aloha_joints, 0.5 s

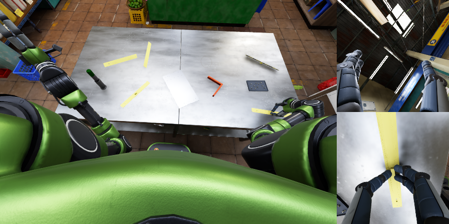R joints 61 32 61 33 -70 122, 434 -729 779, 0 0 -100, -99 13 0, 4, tips 0 -11 146, 12 11 147, -12 9 147. L joints 40 2 136 -10 -28 -2, 449 528 1336, 43 28 86, 53 70 -49, 126, tips 0 75 145, 12 -74 147, -12 -74 147. Torso joints 580. Base. Camera 88 2 1559, 36 2 -93, 6 -100 0
[0.697, 0.033, 2.381, -0.172, -0.495, -0.039, 1.00, 0.000, 0.075, 0.145, 0.012, -0.074, 0.147, -0.012, -0.074, 0.147, 1.056, 0.553, 1.073, 0.578, -1.220, 2.128, 0.03, 0.000, -0.011, 0.146, 0.012, 0.011, 0.147, -0.012, 0.009, 0.147, 0.580, 0.000, 0.000, 0.000]

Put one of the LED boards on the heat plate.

[0.697, 0.034, 2.380, -0.171, -0.495, -0.040, 1.00, 0.000, 0.075, 0.145, 0.012, -0.074, 0.147, -0.012, -0.074, 0.147, 1.006, 0.482, 1.314, 0.513, -1.370, 2.075, 0.00, 0.000, -0.007, 0.145, 0.012, 0.008, 0.146, -0.012, 0.008, 0.146, 0.579, 0.000, 0.000, 0.000]
